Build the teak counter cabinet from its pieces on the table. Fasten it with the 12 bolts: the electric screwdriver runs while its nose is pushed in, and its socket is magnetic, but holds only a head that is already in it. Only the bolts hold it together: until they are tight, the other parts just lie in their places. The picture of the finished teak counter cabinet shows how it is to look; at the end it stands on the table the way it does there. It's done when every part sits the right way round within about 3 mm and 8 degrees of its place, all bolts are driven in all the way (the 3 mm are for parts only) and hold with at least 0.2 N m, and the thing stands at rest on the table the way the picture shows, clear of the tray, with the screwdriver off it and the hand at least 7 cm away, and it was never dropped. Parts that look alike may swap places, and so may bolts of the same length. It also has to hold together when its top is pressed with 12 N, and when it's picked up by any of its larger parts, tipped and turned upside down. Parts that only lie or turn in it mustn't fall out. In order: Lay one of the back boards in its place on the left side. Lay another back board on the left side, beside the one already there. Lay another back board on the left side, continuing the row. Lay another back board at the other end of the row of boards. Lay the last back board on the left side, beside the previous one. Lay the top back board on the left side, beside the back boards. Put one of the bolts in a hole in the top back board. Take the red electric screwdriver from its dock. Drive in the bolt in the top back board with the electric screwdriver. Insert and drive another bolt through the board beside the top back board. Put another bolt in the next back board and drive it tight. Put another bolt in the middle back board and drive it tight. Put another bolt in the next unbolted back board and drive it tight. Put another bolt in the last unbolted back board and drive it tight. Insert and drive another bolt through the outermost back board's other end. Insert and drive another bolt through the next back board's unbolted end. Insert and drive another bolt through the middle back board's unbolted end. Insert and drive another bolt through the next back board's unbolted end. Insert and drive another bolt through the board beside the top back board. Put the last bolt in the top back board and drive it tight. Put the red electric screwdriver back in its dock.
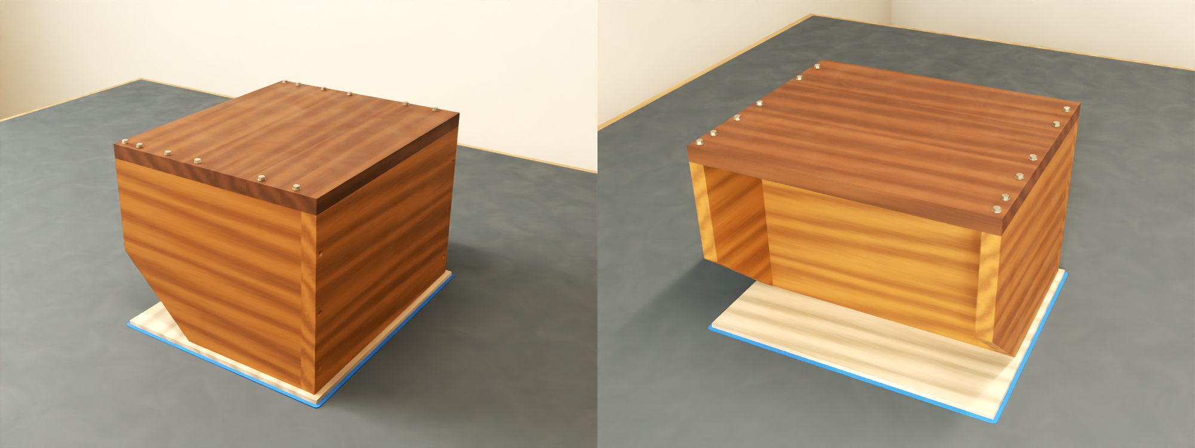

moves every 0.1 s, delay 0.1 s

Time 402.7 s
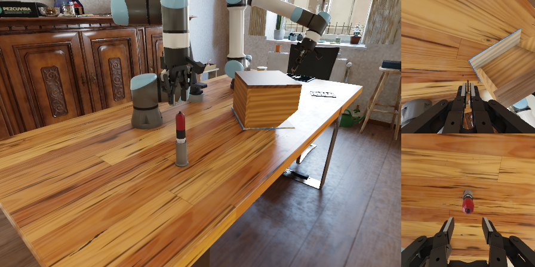C525 R481561446500600500441500419052 L626567607454588484469468410006

L470483483512488507500
L471483482512488506500
L471486483512489506500
L474490485510490505500
L478495487508491504500
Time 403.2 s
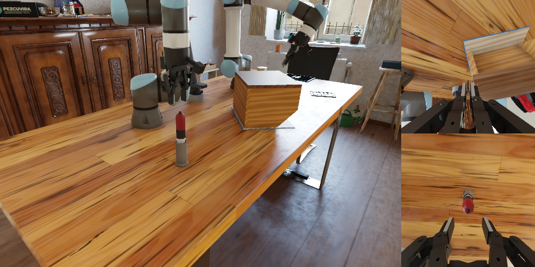C525 R481561446500600500441500419052 L610558598448585493493488401006

L484500490506493503500
L490505493504496503500
L495508496502498502500
L498508498
L500507499
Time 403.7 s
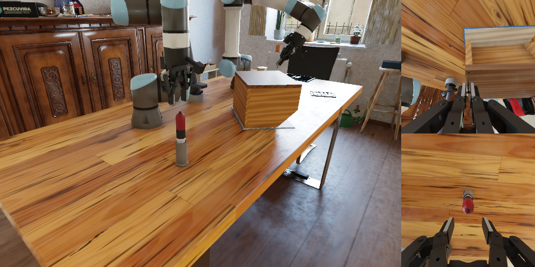C525 R481561446500600500441500419052 L602559593444583496504499400006

L501504500
hold
hold
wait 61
L502501500
L504502499501499500500
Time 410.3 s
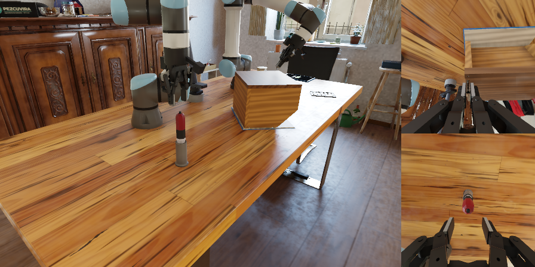C525 R481561446500600500441500419052 L602561593444583496504498400006

L504503499
L503503500500500500500
L502502500
hold
L500501500
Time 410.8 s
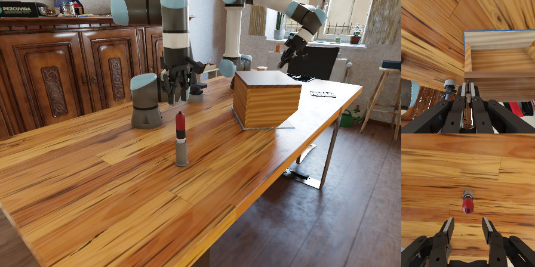C525 R481561446500600500441500419052 L604562592444583496505499400006

L500502500
L500502500
L500500500
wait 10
L500501500
L500502500
L500503500499500500500
L499502500
hold
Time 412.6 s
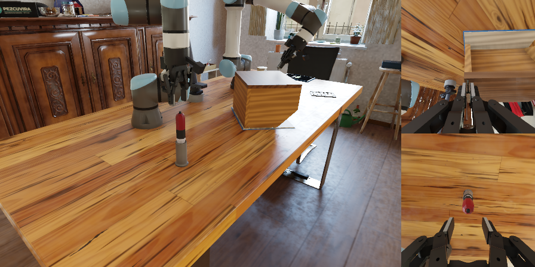C525 R481561446500600500441500419052 L604562592444582496505498400006

L498502500
hold
L499501500
L499502500500500503500
L500503500500500508500
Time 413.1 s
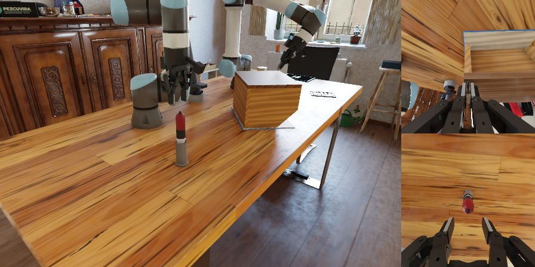C525 R481561446500600500441500419052 L603563592444583496505498400006

L501502500499500512500
L501502500499500515500
L502502500499500516500
L502502499499500515500
L501502499499500512500
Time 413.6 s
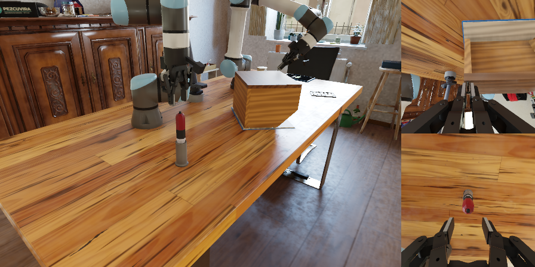C525 R481561446500600500441500419052 L604563593428569495505498400006

L500502500
hold
hold
hold
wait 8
L500500499500500500514
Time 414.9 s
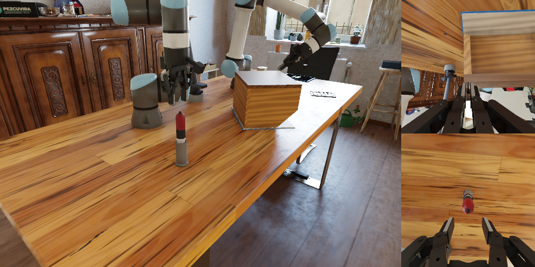C525 R481561446500600500441500419052 L605564592421562494506497400006

L500500499500500500507
hold
hold
hold
hold
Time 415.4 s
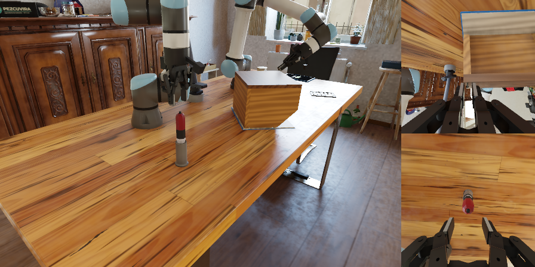C525 R481561446500600500441500419052 L605564592421562494506497400013

hold
hold
hold
hold
hold
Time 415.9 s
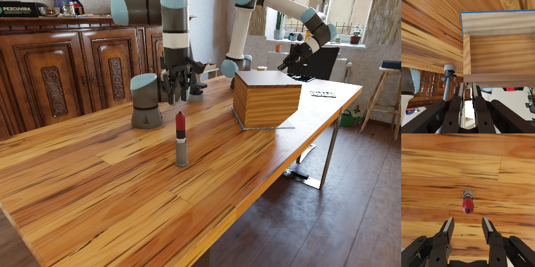C525 R481561446500600500441500419052 L605564592421562494506497400013

hold
hold
hold
hold
hold
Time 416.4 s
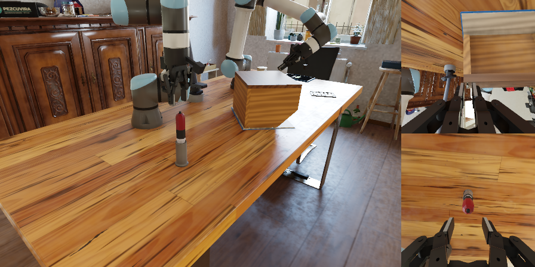C525 R481561446500600500441500419052 L605564592421562494506497400013

hold
hold
hold
hold
hold
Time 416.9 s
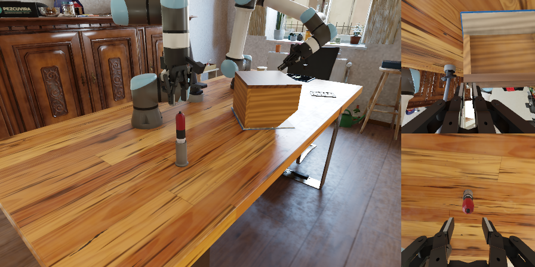C525 R481561446500600500441500419052 L605564592421562494506497400013

hold
hold
hold
hold
hold
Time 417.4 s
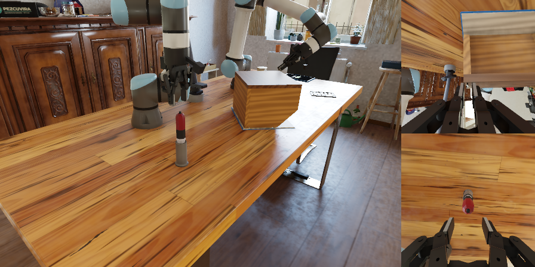C525 R481561446500600500441500419052 L605564592421562494506497400013

hold
hold
hold
hold
hold
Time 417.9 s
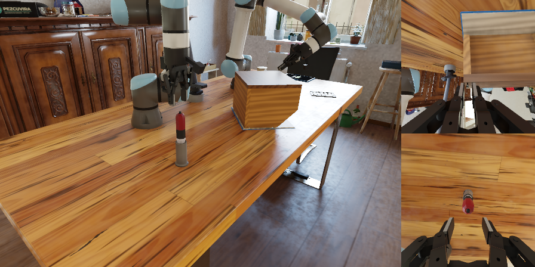C525 R481561446500600500441500419052 L605564592421562494506497400013

hold
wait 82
R500501500
R501504500
R501509500
R501516499
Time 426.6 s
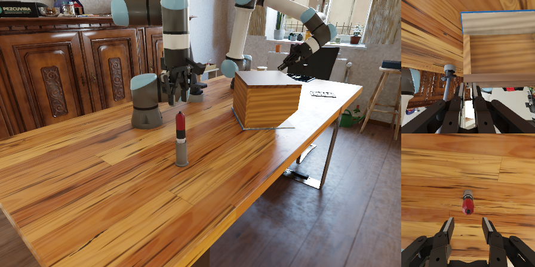C525 R481562446500600500441500419052 L605564592421562494506497400013

R502521499
R502523499500501500500
R502525498
R501525498
R500522499
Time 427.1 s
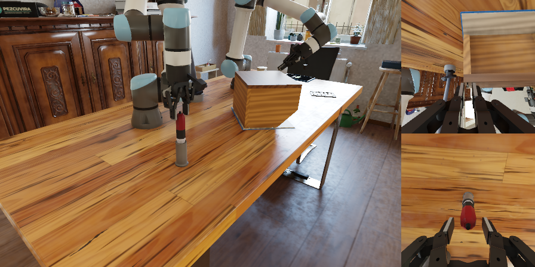C525 R482573445500600500440500420052 L605564592421562494506497400013

R500517500
R500513500
R500509500
R499506500
hold
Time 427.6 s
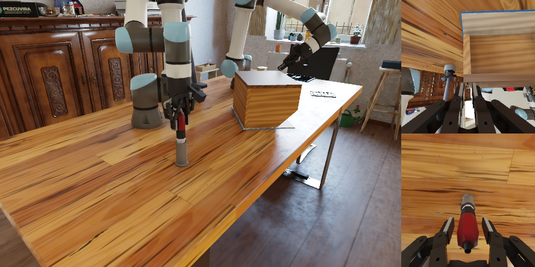C525 R482582445500600500440500420052 L605564592421562494506497400013

hold
R501500500500500500460
R500500500500500500460
R500500500500500500460
R500500500500500500490
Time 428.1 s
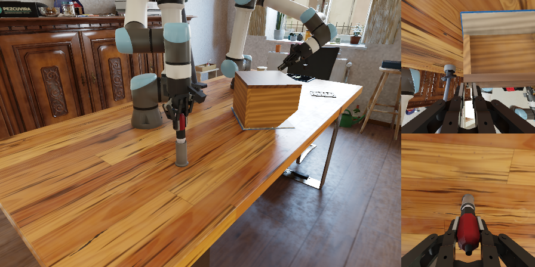C525 R482582445500600500440500420030 L605564592421562494506497400013

R500500500500500500490
R500500500500500500490
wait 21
R500499500 L501498500
R500497500 L501496500
R500491500 L503494501501500500500
R500482500 L507494504503499499500
R500472499 L512496507505498497497
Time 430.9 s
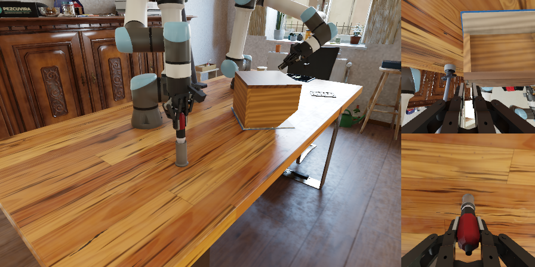C525 R482581445500600500440500420030 L606563592422562494506498400013

R500463499 L516499510508497495500
R502458501 L519504513511497494500
R506457506 L523509517513496492500
R511461513 L526513519514495491500
R517466519 L527515519515495490500
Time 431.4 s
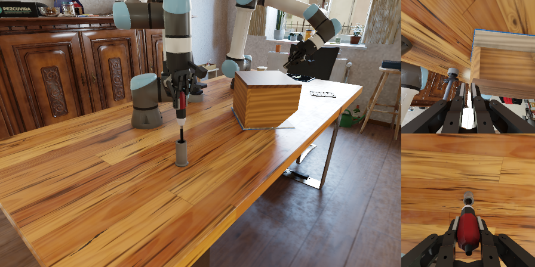C525 R483562446500600500440500420030 L615563599428569501512513402010

R523470525 L529516519515494489500
R527474531 L528516520514494489500
R530478535 L527516521514494488500
R531479537 L527516521514494488500
R530481537 L527515520513493488500
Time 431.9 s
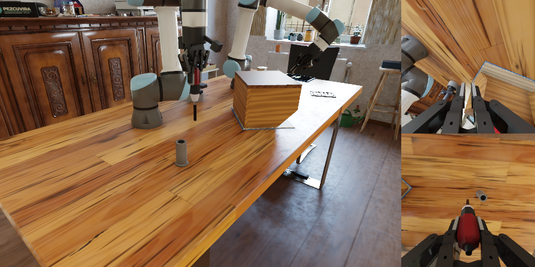C525 R495547460500600499440499420030 L630572609441580513528535410010

R531479537 L527516519513493487500
R531479538 L527516518512493486500
R530478537 L527516518512493486500
R530478537 L527516519511492486500
R530479537 L527516519510492486500
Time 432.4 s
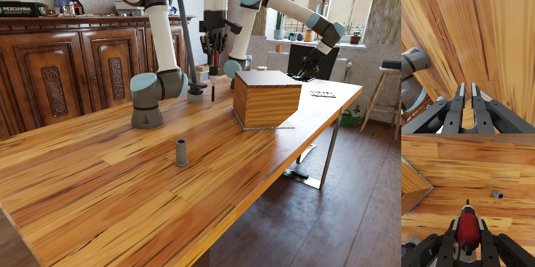C525 R511536480500600499440499420030 L645580619458587525549545425010

R530480537 L527515520510492485500
R532480539 L526516521510492485500
R532481538 L526515520509493485500
R533483539 L527515521508492484500
R533486539 L528515520508492484500
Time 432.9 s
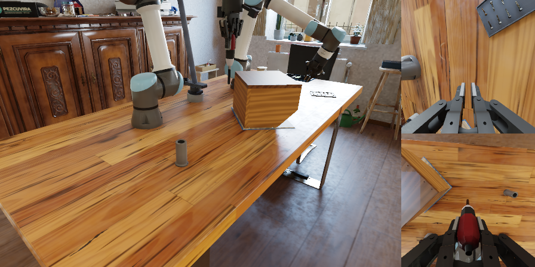C525 R526526499500600499440499420030 L658587629474590534568543441010

R533489538 L528515519507492484500
R533492538 L528515518507492483500
R533496539 L527515518506493483500
R535499542 L527516519505493483500
R534500541 L526515518505493483500
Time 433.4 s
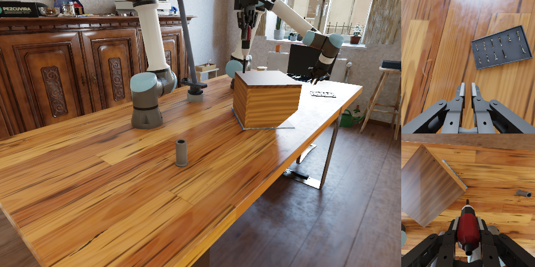C525 R545520522500600500440500420030 L674596641496589545588525459010

R535500541 L524516518504493484500
R533500540 L521517516503494486500
R533501539 L516517513503496489500
R533501540 L511517508502497492500
R533500539 L507514505501498495500
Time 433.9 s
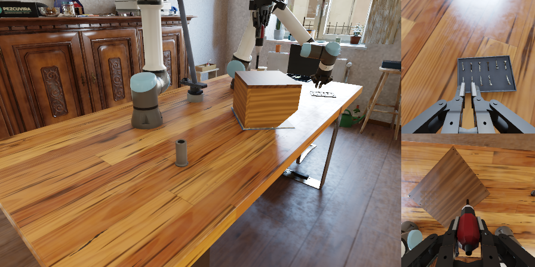C525 R563520543500600500440500420030 L686605649512585551596504472010

R533499539 L503511502
R533499538 L501507500
R534499539
R534500540
R533501539
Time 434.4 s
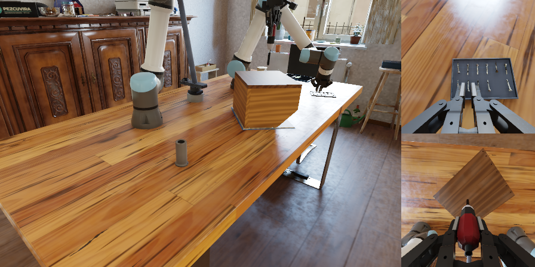C525 R581519565500600500440500420030 L688609651514584552596500474010

R532501538
R531502537
R527505533
R522509527
R516511519
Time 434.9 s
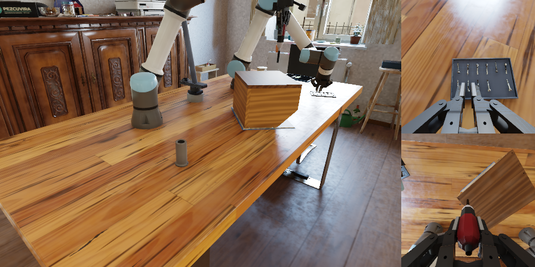C525 R597520583500600500440500420030 L688609650515584552596500474010

R510512511
R506511505
R502508502
R500505501
hold
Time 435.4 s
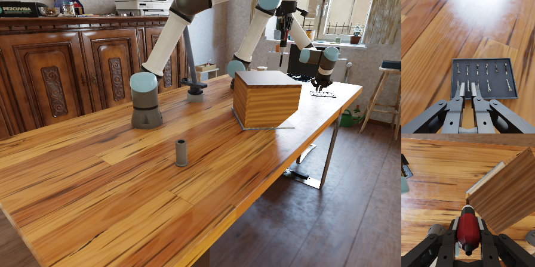C525 R603527591500600500440500420030 L688609651515584552596500474010

hold
hold
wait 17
L500501500
L500503500
L500504500501501500500
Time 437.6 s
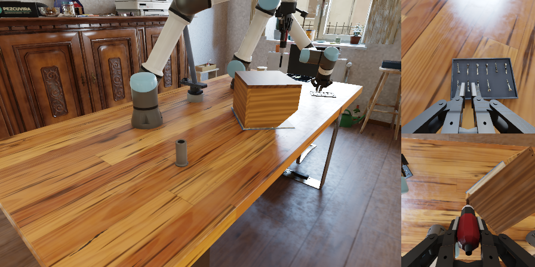C525 R603527591500600500440500420030 L688609650515584552596500474010

L500505501
L500506501
L500506500
L500505500
L500504500
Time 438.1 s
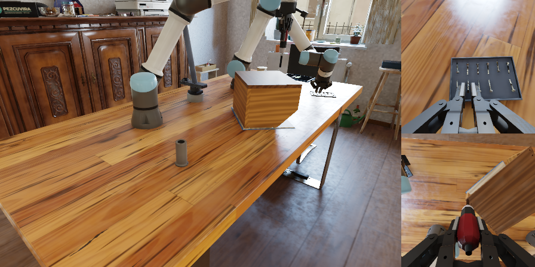C525 R603527591500600500440500420030 L688612651515584553596500473010

L500503500
L500503500
L500504500
L500504500
L500504500
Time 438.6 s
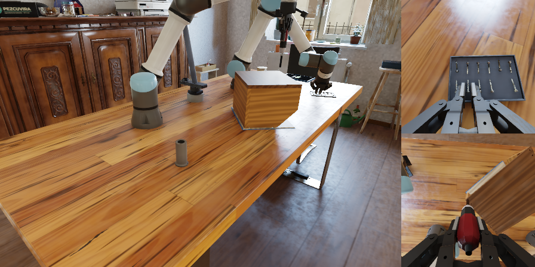C525 R603527591500600500440500420030 L688614651515584553596500473010

L500500500
hold
hold
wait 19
L500500500500500500490
hold
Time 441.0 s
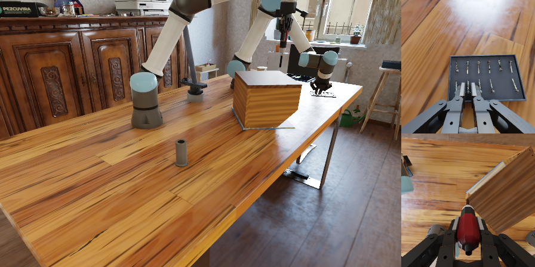C525 R603527591500600500440500420030 L688615651515584552596500473010

hold
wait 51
R498500501
R496500502
R496500503
R497501502
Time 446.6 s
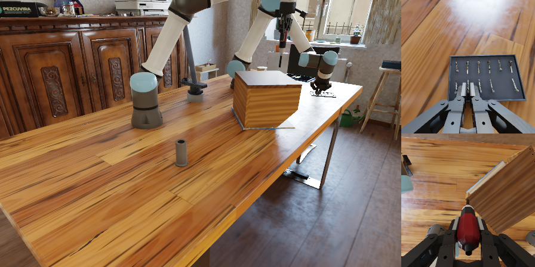C525 R602527591500600500440500420030 L688615651515584553596500473006

hold
hold
hold
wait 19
R499502500
R499504501
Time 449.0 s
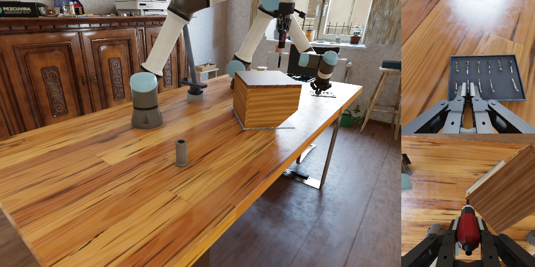C525 R601528592500600500440500420030 L688615651515584553596500473006

R500505501
R500505500
R500505499
R500505500
R500506500
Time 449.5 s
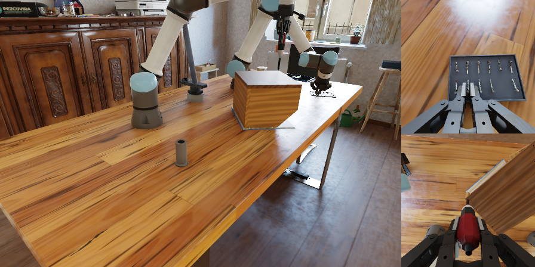C525 R601530592500600500440500420030 L688615651515584552596500473006

hold
hold
R499504500
hold
R499504500
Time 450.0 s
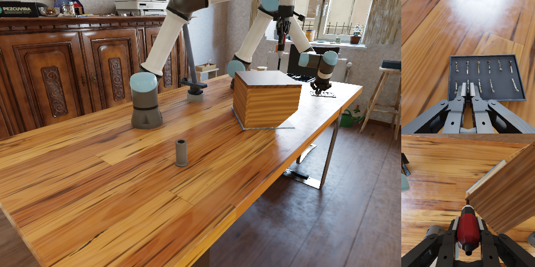C525 R601531592501600500440500420030 L688615651515584553596500473006

R500505500
R500504500500501501500
R500504501
R500505501
hold
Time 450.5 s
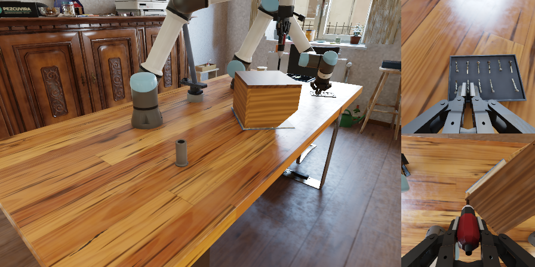C525 R601531592501600500439500420030 L688615651515584553596500473006

hold
R499504500
R499505500
hold
R500505500
